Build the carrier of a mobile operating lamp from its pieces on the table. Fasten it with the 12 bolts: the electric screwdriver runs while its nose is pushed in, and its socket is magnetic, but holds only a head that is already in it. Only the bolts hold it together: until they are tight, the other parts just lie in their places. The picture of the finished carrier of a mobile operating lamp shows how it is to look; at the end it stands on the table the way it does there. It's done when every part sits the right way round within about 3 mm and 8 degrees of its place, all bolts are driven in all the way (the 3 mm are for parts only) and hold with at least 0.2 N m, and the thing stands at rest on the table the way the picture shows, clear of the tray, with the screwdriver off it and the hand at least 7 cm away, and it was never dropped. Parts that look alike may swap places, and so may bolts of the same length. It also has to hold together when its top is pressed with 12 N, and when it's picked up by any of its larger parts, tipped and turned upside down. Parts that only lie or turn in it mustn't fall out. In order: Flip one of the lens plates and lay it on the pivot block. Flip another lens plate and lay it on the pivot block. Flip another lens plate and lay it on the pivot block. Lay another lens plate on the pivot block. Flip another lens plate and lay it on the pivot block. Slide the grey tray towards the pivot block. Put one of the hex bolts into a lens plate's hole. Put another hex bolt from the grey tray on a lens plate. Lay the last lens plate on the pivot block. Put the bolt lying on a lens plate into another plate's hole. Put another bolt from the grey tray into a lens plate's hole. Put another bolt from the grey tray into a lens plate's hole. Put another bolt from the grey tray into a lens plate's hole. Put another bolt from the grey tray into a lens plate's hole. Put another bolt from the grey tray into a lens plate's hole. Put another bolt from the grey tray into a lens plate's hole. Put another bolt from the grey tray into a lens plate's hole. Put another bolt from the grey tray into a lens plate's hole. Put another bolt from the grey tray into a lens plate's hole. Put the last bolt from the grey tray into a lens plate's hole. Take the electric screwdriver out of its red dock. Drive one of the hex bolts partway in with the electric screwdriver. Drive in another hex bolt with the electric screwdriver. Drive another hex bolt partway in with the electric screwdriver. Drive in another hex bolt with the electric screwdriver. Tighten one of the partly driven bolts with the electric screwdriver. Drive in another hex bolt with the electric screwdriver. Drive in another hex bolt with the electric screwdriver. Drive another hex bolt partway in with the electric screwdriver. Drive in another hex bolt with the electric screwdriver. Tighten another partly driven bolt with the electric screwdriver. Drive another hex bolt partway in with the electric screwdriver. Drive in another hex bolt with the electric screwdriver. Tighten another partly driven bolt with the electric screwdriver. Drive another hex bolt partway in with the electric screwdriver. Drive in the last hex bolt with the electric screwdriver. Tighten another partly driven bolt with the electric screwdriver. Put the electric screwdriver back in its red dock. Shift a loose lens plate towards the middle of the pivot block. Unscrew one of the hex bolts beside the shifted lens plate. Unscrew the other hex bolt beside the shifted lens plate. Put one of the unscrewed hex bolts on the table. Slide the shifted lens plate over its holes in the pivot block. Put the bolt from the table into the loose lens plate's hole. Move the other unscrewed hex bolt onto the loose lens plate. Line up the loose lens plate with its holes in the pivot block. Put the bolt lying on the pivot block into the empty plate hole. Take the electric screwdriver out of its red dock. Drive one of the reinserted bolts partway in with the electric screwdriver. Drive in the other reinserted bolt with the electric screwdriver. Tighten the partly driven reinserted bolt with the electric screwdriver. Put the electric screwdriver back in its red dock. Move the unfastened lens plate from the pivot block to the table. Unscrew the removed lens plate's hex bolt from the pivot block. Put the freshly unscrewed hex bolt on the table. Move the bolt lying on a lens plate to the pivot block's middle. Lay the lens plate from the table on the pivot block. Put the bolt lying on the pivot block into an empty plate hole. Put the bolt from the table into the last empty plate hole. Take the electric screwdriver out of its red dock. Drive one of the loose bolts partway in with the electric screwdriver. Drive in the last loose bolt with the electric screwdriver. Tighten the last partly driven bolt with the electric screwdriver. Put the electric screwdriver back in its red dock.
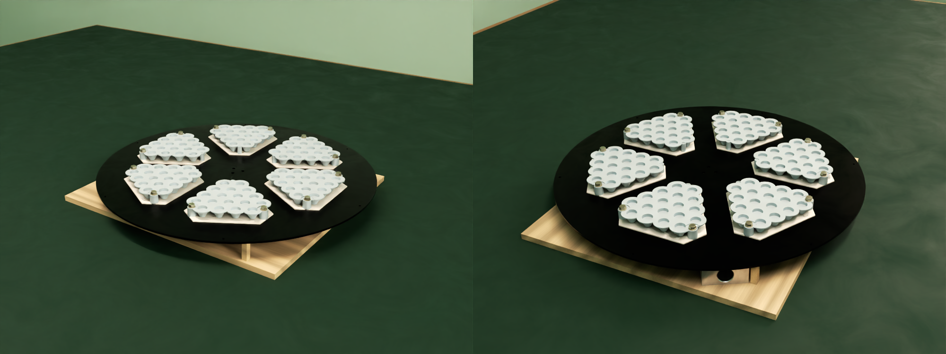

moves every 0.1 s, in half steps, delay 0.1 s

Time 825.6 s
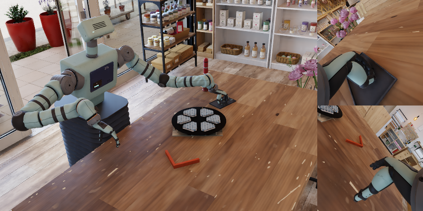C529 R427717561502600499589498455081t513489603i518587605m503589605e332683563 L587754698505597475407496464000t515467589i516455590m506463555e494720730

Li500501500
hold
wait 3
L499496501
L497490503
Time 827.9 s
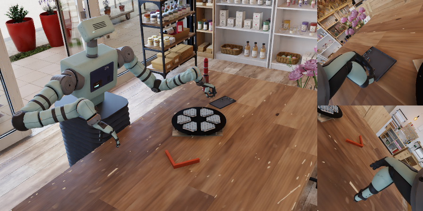C529 R427717561502600500589498455081t513489603i518587605m503589605e332683563 L566742702508597476410496456000t515466590i516455591m506463557e480733734

L456498509499496501500
L457500511499496501500
L457500511500496500500
L459500509500494500500
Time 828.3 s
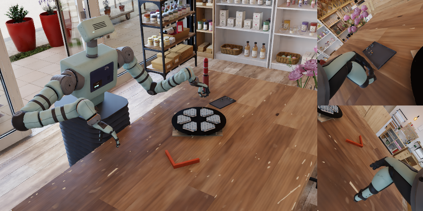C529 R427717561502600500589498455081t513489603i518587605m503589605e332683563 L556742704508597476412496453000t515466590i516455591m506463557e472738735

L459500509e473514501
L459498509501496501500
L457496511501494501500
L457496511
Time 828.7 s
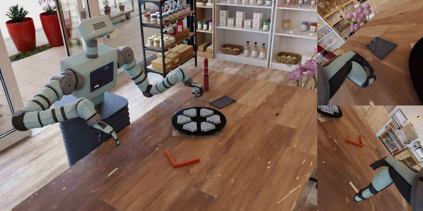C529 R427717561502600500589498455081t513489603i518587605m503589605e332683563 L547742706509597476414496450000t515466590i516455591m506463557e465741734

L459498512499496501500
L462500512499496501500e470510501
L467508510501496501500
L479518507i500501499
